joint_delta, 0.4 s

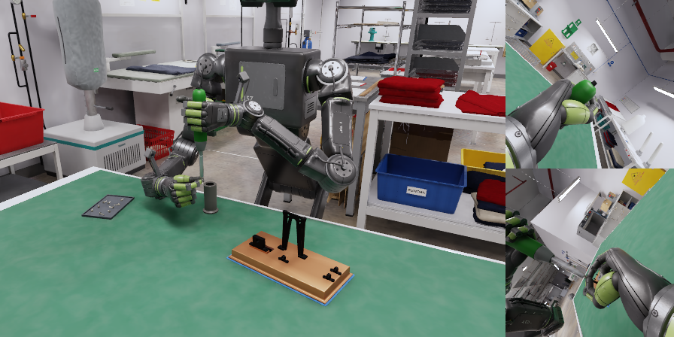R joints 14 14 -21 84 121 -54 -1, 449 5 146, -33 92 23, 94 33 5, 0, tips 18 39 107, 20 52 108, 7 45 64, -10 43 57, -22 42 51. L joints 39 19 -57 126 153 58 -37, 479 -58 348, 49 -87 8, -86 -50 -14, 0, tips 35 -62 104, 20 -35 70, 5 -35 71, -9 -30 67, -21 -29 65. Torso joints 389. Base. Camera 1270 567 562, -83 -42 -36, -46 89 1

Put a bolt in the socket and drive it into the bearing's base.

R502502499507497505509500t501504498i501495497m500500500r499500501l500500500 L504501499502507504495500t499497499i500491488m499490484r500489481l501490479 B500500500
